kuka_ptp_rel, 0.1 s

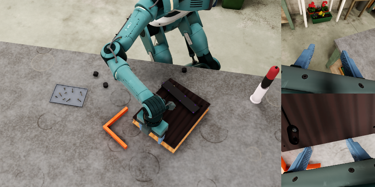R joints 54 69 -42 73 -107 100 -107, 453 -549 811, 0 -1 -100, 97 25 -1, 80. L joints 87 69 -63 123 -128 86 61, 514 327 1027, 80 18 -58, 21 -98 -1, 62. Torso joints 259. Base. Camera 805 -861 1830, -44 32 -84, 59 81 0

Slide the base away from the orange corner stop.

R: PTP_REL {A1 -0.54, A2 0.35, A3 0.03, A4 1.79, A5 0.50, A6 -0.05, A7 1.50}
